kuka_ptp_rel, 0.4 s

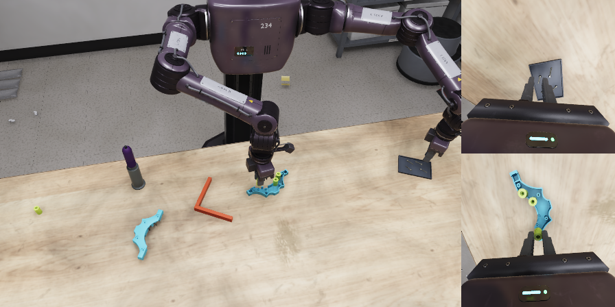R joints 100 12 -112 87 -71 10 64, 485 -17 69, 0 0 -100, 98 20 0, 16. L joints 100 73 -118 63 -76 12 -47, 437 593 51, -2 -3 -100, 79 -61 0, 16. Torso joints 659. Base. Camera 1183 -183 1108, -62 6 -79, 10 99 0

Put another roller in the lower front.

R: PTP_REL {A1 -1.27, A2 -0.39, A3 -0.08, A4 -4.11, A5 -0.15, A6 4.35, A7 -3.48}
R: GRIP(0.4)
L: PTP_REL {A1 -0.04, A2 -0.08, A3 -0.01, A4 -0.10, A5 0.02, A6 0.05, A7 -0.01}
